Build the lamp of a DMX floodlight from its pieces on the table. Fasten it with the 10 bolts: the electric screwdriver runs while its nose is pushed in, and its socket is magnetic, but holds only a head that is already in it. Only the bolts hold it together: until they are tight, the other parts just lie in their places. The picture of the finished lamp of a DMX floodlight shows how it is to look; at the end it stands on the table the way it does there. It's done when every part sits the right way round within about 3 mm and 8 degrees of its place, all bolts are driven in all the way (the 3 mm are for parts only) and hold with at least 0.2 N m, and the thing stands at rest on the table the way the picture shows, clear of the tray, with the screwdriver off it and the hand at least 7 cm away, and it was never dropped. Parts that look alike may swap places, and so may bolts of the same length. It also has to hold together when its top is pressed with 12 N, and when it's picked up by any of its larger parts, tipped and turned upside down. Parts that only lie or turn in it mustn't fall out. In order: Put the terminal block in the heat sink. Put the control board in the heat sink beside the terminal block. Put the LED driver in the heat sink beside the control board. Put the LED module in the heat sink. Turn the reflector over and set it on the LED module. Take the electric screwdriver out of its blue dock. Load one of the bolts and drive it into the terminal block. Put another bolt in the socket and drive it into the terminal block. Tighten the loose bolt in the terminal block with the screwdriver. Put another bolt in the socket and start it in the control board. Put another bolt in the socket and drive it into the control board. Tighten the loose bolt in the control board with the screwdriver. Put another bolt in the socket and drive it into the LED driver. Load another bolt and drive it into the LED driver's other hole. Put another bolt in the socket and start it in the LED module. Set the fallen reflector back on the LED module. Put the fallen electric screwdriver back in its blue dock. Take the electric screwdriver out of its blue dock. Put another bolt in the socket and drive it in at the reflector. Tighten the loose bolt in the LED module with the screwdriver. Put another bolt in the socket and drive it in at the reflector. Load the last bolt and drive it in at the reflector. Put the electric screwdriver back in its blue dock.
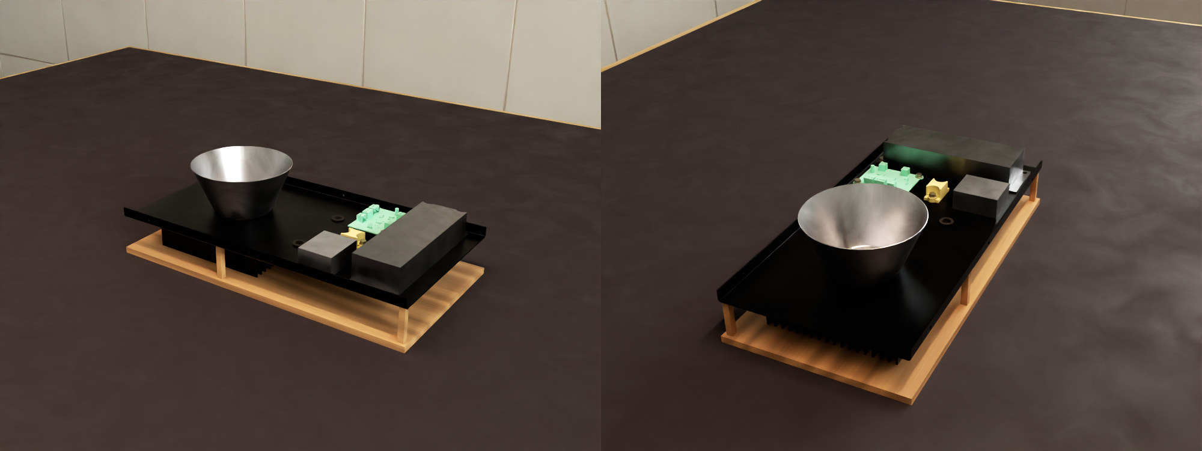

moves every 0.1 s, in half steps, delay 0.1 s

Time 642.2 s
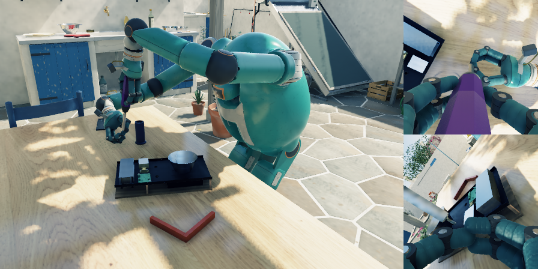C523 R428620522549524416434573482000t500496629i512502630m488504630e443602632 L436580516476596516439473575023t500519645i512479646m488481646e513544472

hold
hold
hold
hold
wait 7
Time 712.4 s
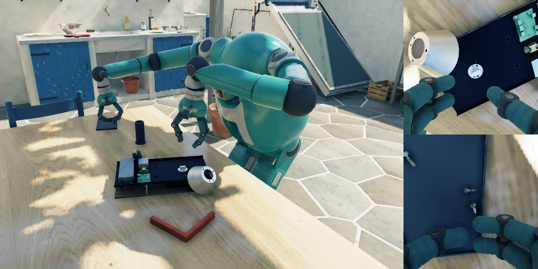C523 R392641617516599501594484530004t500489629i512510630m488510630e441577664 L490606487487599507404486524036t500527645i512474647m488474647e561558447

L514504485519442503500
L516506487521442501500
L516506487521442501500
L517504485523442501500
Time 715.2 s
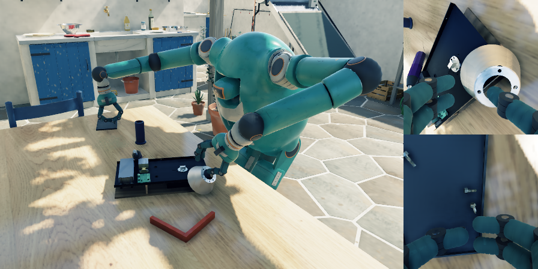C523 R392641617516599501594484530004t500489629i512510630m488510630e441578664 L504620475450573547557568454036t500527645i512474647m488474647e600544452

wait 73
L499502502
L497506505
L493510507
L491514511
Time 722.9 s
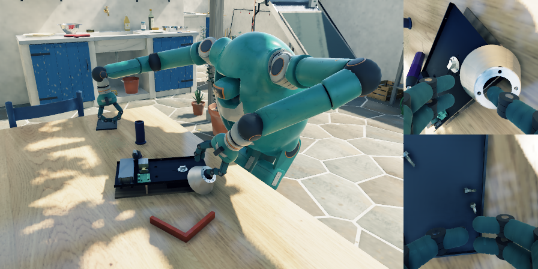C523 R392641617516599501594485530004t500489629i512510630m488510630e441578664 L504621476450573547557568454036t500527645i512474647m488474647e600545452

L488516511499502502500e487514494
L489514510
L493510507
L498506503
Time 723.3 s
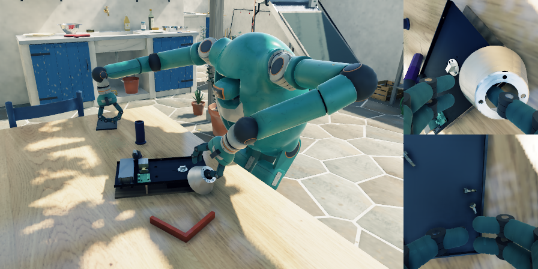C523 R392641617516599501594484530004t500489629i512510630m488510630e440578664 L501624478450573547556568453036t500527645i512474647m488474647e598548451

hold
hold
Lt500496500i500505500m500504500
Lt500495500i500506500m500505500
Lt500495500
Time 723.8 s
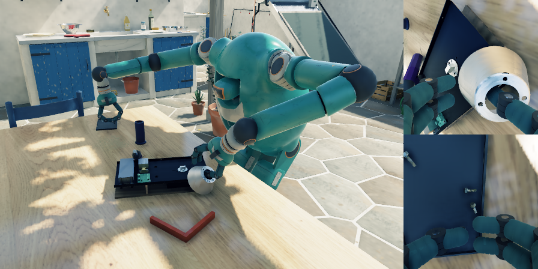C523 R392641617516599501594485530004t500489629i512510630m488510630e440578664 L501625478450573547556568453035t500526645i512475647m488475646e597549450

Lt500495500i500506500m500505500
Lt500495500i500506500m500505500
Lt500495500i500506500m500505500
Lt500495500i500506500m500505500
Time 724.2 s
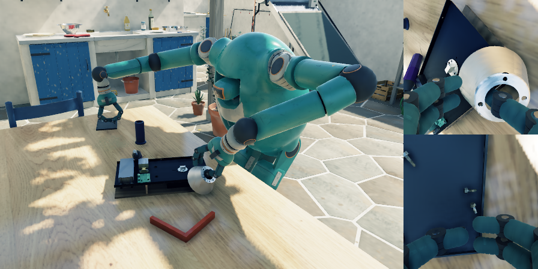C523 R392641617516599501594484530004t500489629i512510630m488510630e440578664 L501625478450573547556568453021t500520645i512482647m488481647e597549450

Lt500495500i500506500m500505500
Lt500495500i500506500m500505500
Lt500495500i500506500m500505500
Lt500495500i500506500m500505500
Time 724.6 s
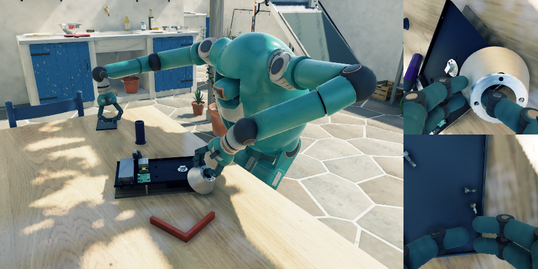C523 R392641617516599501594484530004t500489629i512510630m488510630e440578664 L501625478450573547556568453010t500514645i512489647m488486647e597549450

Lt500495500i500506499m500505500
Lt500501500i500502499m500505500
L500496500t500502500m500505500
L500494500t500496499i500503499m500501499
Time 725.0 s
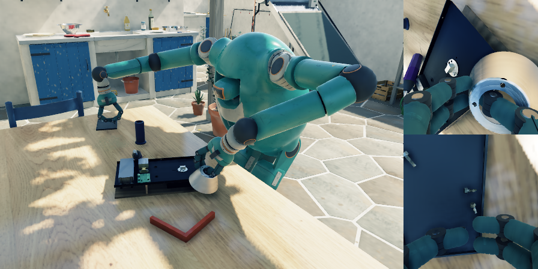C523 R392641617516599501594484530004t500489629i512510630m488510630e440578664 L501625478450573547556568453001t500511646i512494647m488492647e597549450

L500492500t500492497i500506498m500503498
L500490500t500491497m500503498
L500490500i500506498m500504498
L500492500t500494498
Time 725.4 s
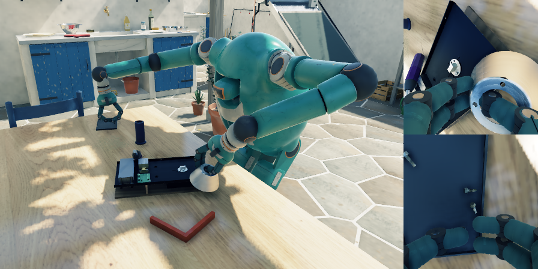C523 R392641617516599501594484530004t500489629i512510630m488510630e440578664 L501623478450573547556568453000t500509645i512495646m488493646e598548451

Lt500495498m500504498
L500498500
hold
hold
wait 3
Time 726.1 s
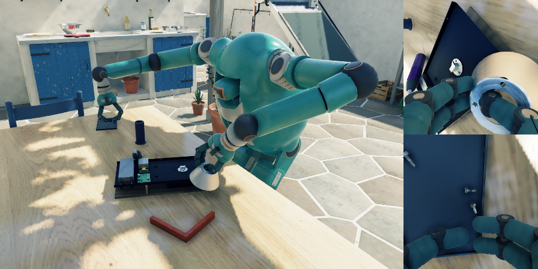C523 R392641617516599501594484530004t500489629i512510630m488510630e440578664 L501622478450573547556568453000t500509645i512495647m488494646e598547451

hold
Li500506497m500503499
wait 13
Li500506497
hold
hold
hold
hold
Lm500502499
hold
hold
hold
hold
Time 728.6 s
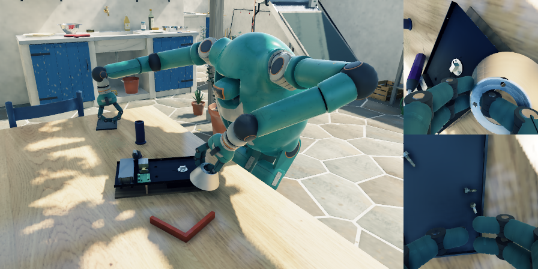C523 R392641617516599501594484530004t500489629i512510630m488510630e440578664 L501622478450573547556568453000t500509645i512496646m488493646e598547451

hold
hold
hold
Li500507497
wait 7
L500494500m500502500
L500482500
R500494500 L497466501499504502500
R500482500 L496448502497516508500m500502499
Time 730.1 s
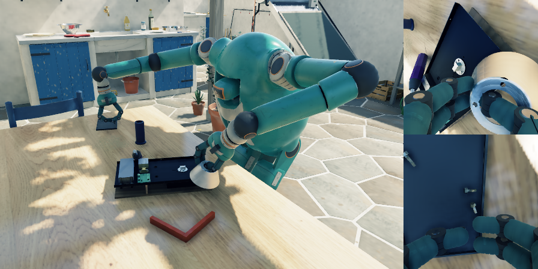C523 R392641617516599501594484530004t500489629i512510630m488510630e440578664 L501620478450573547556568453000t500509645i512496646m488493646e598546451

R500462500497502498500t500493500i500506500m500507500 L495436504493530514500
R501438498488508492500t500485500i500515500m500515500 L491438506490542522500
R502416497479516489500t500478502i500520502m500522502 L486446510489550528500
R503400495475520484500t500480508i500526513m500526513 L479456517489552531500
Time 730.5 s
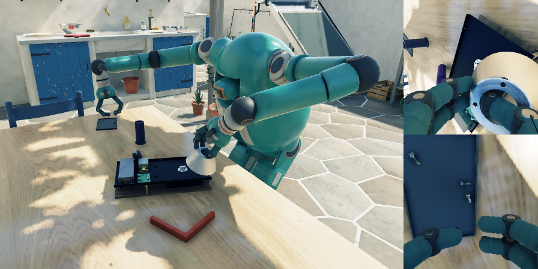C523 R393633617518598497594483528015t500483630i512515630m488516630e440575665 L500608479453571553538570440000t500509645i512496646m488493646e598543452

R508396488471522479500t500473515i500527515m500527515 L473464523490552534500
R516402472466526475500t500476513i500528512m500527512 L468472527491550535500
R528420454465526473500t500473508i500527505m500527505 L465478532492550538500
R540444435469524470500t500481502i500519501e503504502 L460482536494548539500
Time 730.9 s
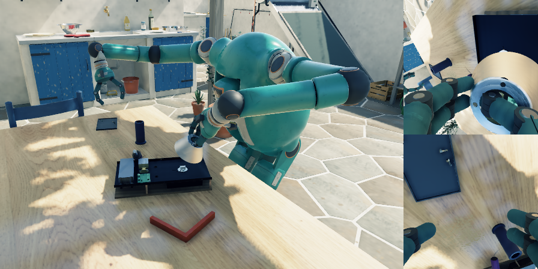C523 R396609612531590468595473515087t500449645i512552646m488553646e441569668 L494600485460563566489568428000t500509645i512496646m488493646e593550449

R545462420469522470500t500487500 L458486539494546542500
R547470414471520471500 L458486539496544543500
R551476411472518470500 L459488540498542544500
R553476411472516470500 L457486541498540547500
